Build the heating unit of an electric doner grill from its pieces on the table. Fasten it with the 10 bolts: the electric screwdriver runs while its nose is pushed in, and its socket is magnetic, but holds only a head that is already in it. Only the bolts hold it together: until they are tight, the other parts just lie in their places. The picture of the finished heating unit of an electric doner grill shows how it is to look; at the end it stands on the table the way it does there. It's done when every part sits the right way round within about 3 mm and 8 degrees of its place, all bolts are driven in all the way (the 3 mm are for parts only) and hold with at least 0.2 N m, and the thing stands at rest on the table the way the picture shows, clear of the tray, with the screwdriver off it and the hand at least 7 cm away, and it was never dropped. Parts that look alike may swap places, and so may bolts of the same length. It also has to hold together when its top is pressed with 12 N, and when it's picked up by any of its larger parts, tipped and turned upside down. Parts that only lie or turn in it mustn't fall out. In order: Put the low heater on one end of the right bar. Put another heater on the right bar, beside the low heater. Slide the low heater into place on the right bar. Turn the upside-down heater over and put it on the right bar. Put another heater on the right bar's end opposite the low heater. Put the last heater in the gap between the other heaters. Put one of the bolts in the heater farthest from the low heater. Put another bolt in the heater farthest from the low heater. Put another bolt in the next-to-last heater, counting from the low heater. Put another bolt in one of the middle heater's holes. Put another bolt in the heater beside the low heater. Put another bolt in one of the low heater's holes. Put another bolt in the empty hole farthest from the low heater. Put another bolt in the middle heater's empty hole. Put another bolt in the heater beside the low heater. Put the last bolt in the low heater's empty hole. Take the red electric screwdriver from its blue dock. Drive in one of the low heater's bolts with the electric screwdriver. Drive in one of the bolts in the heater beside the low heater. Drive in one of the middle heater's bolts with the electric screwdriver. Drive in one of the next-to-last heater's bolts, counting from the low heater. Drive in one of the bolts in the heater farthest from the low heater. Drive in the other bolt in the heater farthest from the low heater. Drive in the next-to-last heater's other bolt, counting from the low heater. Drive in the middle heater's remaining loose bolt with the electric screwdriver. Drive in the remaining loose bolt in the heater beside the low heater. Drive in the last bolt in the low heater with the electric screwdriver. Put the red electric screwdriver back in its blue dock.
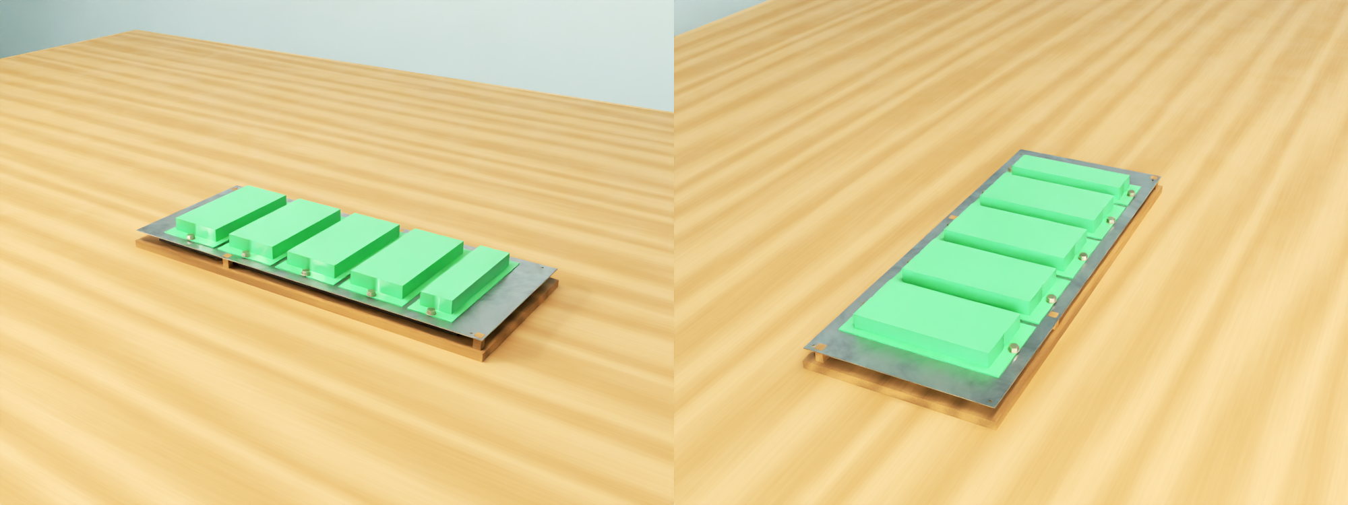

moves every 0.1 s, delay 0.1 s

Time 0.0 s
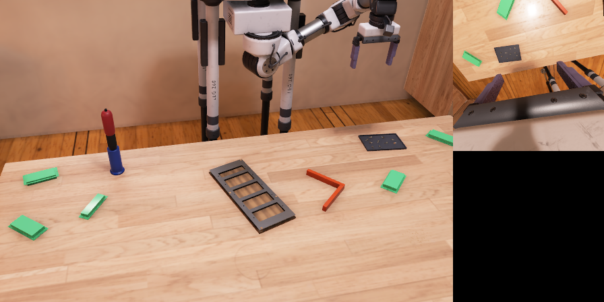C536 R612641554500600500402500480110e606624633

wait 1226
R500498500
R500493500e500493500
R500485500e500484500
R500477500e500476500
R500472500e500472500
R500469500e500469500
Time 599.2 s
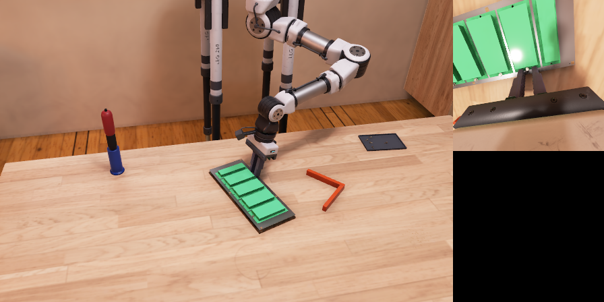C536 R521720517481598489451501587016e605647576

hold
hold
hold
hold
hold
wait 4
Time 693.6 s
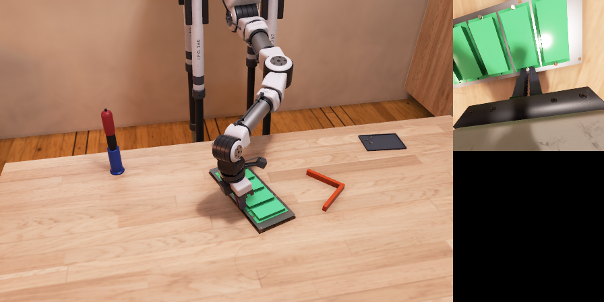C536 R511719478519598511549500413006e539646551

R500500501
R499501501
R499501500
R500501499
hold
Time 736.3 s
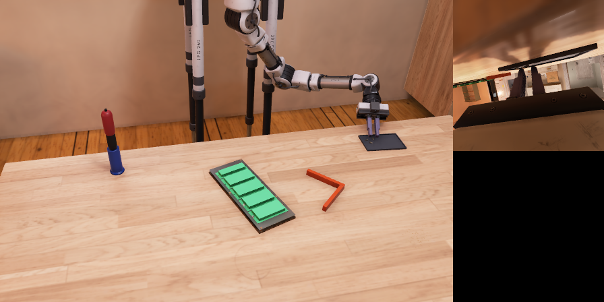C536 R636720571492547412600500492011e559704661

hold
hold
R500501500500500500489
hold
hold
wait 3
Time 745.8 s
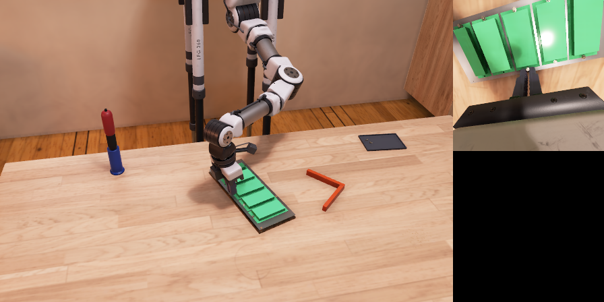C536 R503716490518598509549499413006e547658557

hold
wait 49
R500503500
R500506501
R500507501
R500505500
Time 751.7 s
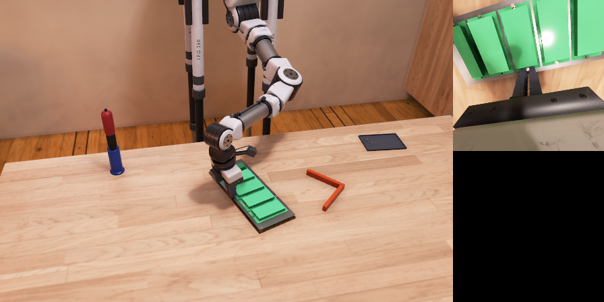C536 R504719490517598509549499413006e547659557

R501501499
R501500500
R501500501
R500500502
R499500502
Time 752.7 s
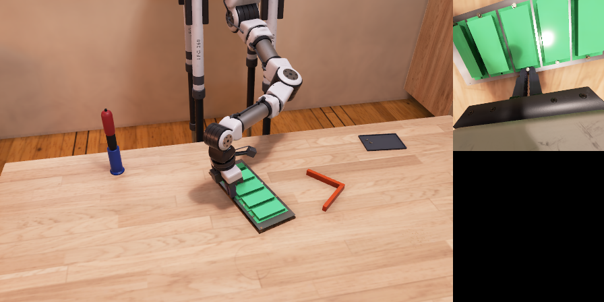C536 R504719490517598509549499413006e547659558

R501502501e504498500
R500501501
R499501500
R500501499500500500500
hold
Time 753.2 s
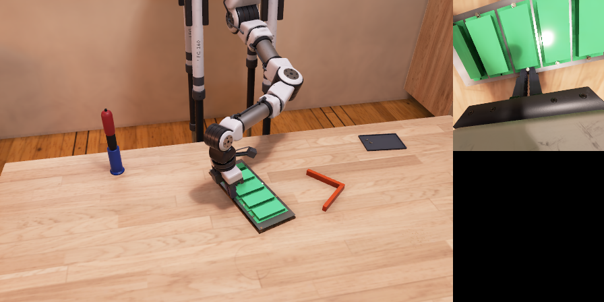C536 R504720490518598509549499413006e547659557

R501501499
R502501499
R501501500
hold
R500501500
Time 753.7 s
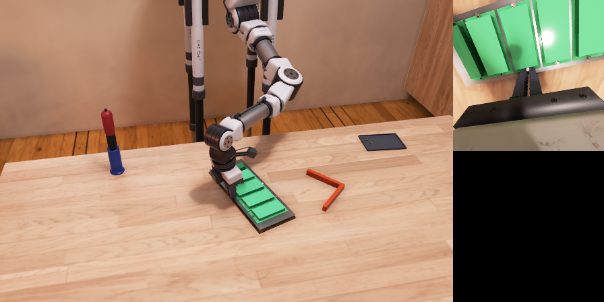C536 R504720490517598509549499413006e547659557

hold
hold
R501501499
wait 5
R501501499500500500514
R501501499500500500510
hold
hold
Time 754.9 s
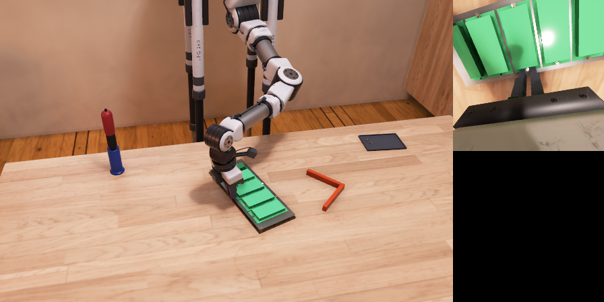C536 R504720490517598509549500413016e547659557

hold
hold
hold
hold
hold
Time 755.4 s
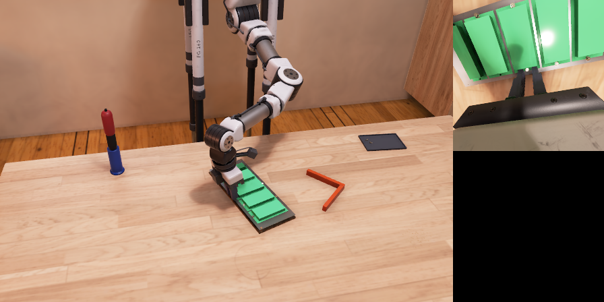C536 R504720490517598509549500413016e547659557

hold
hold
hold
hold
hold
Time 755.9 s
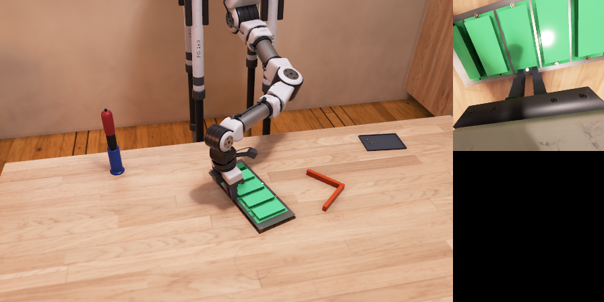C536 R504720490517598509549500413016e547659557

hold
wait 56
R499495500
R497486499
R501478500499505500504
R511474502499513501500
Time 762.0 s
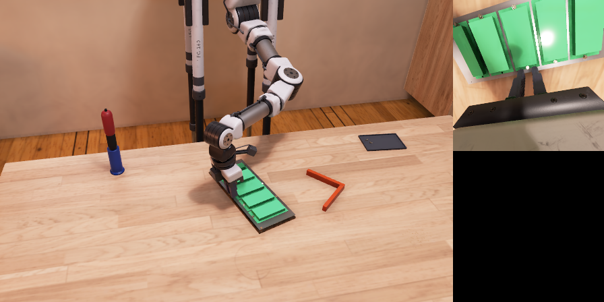C536 R503715490517598508547499412016e548657557

R523478505500520501500
R532487506500525501500e532490515
R537495508500529501504
R540498510500530502497
R539498511500529502500e536496525
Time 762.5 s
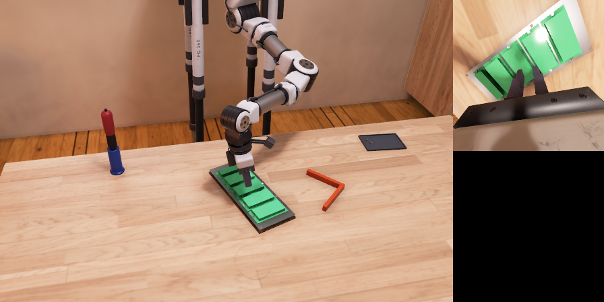C536 R519709493517599500505499400020e564653565

R539496511501529501500
R538494511501530501500
R537495511501530502500
R538496510501529502500e529493528
R540497510501529501500
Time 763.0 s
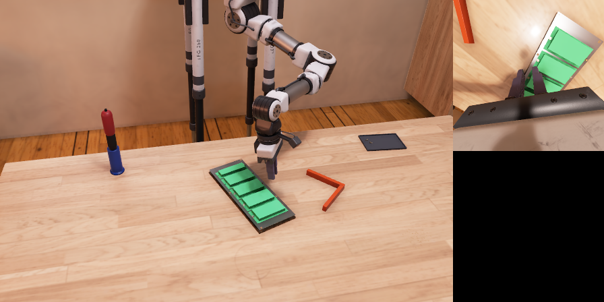C536 R538707499512599493455499411017e580651579

R541497512501529501500
R539498515501530501500e523493531
R538498516501530501500
R537498518502530501500
R537499519502529501500
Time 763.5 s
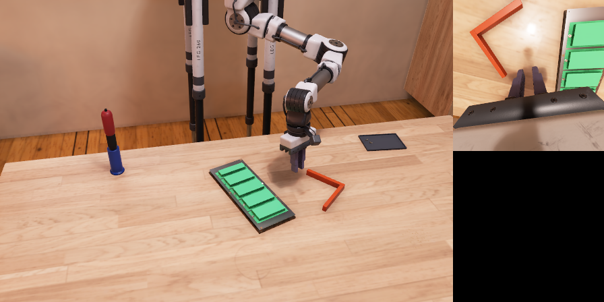C536 R558705506506599490416499445017e591648595

R536500520502529501500e515495531
R535501521502529500500
R534501522502530500500
R535502523502530500500
R538502525501530500500e510494530
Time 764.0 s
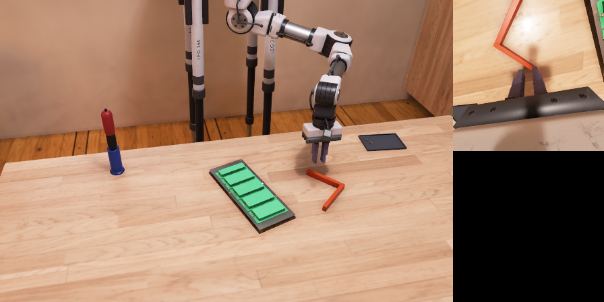C536 R576706517500600492400499494017e598646610

R538503526501530500500
R538503528502529500500
R536505529502529499500
R535506531502530499500
R535506532501530499500e505495528
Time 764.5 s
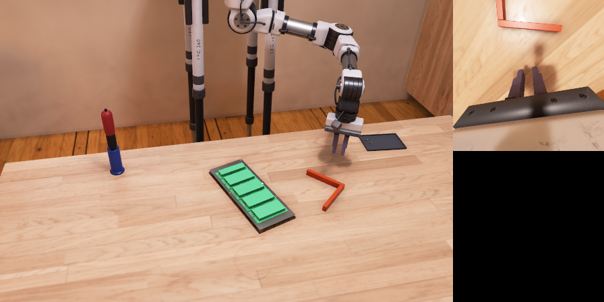C536 R595708531497600495410499544017e601645625

R536505532501530499500
R536504532501530499500
R535504532502530499500
R534505533501529498500e501494524
R534504535501529498500
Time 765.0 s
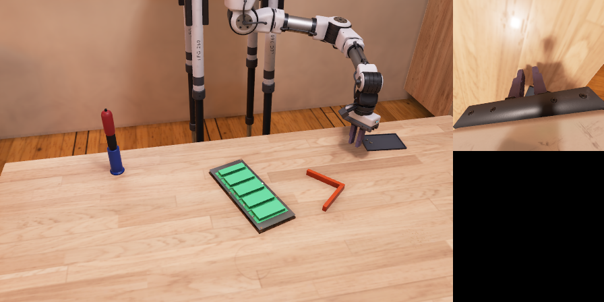C536 R612710548497600499444499583017e603642638

R535503535501530498500
R537502532501530498500
R534507527500527499500
R528514522500523499500e498501512
R518520516500517499500
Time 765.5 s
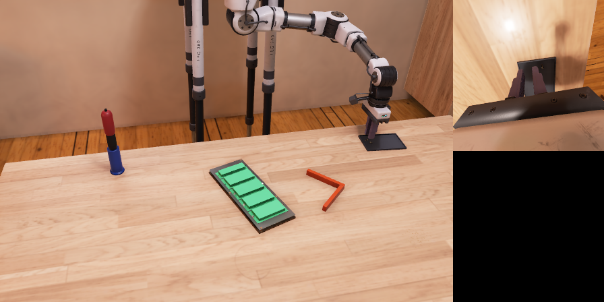C536 R629714563499600500489500599017e602642648

R508521508
R501517502500503499500
hold
R500502500500500500500
hold
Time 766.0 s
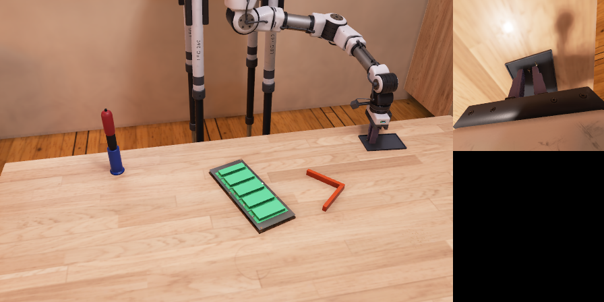C536 R631720565500600500497500600017e601644649

hold
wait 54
R500501500500500500494
R501504501500499500500
R501506501501498500500
R501506501501498500504
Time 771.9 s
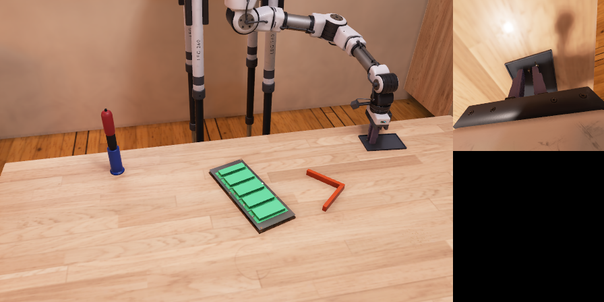C536 R631721565500600501496499600015e601645648

R500504500
hold
R500501500500500500489
hold
R500500500
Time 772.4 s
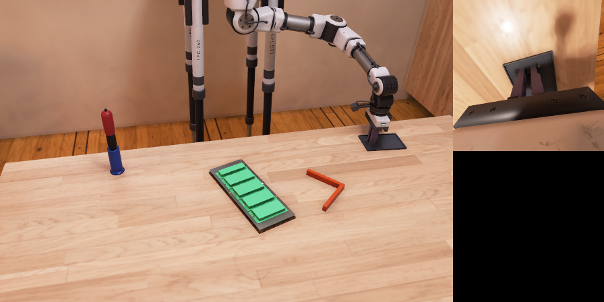C536 R632723566500600501495499600011e601646648

hold
hold
hold
R500498499500498500500
R500494498500494500500
R499492495500489500500
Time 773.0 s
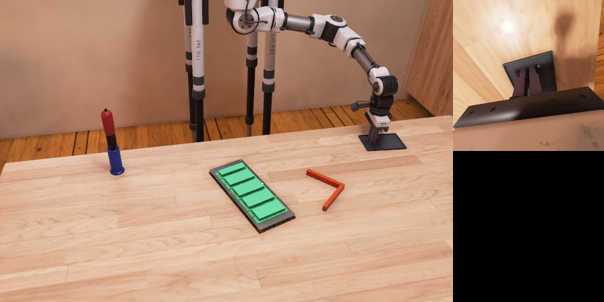C536 R632722565500600501493499600006e601645648

R499495492500483500500
R499501492500482500500e501500493
R499507494500487500500
R499508498
R500505500500498500500
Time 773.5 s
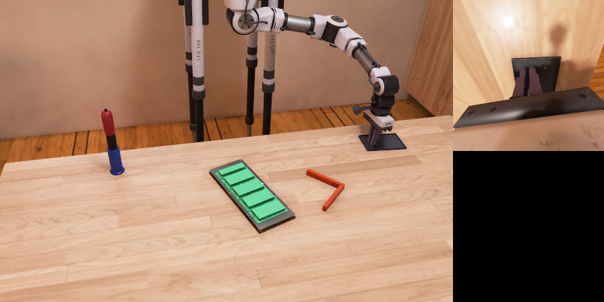C536 R631722562500600501469499595006e602646645

R500501500500499500515
R500500500500500500507
hold
hold
R500497500500500499496
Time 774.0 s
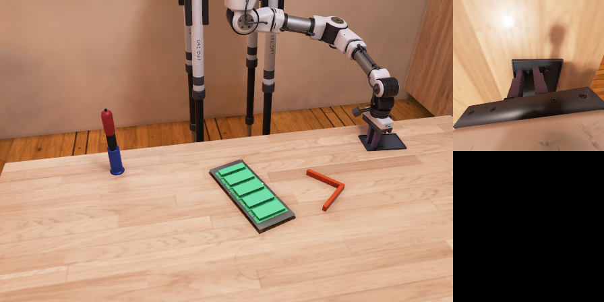C536 R631723562500600501469499595021e602646645

R501491500501500497500
R502489500502500492500
R502494501505500484500
R501499501507500477500
R501499500509500473500
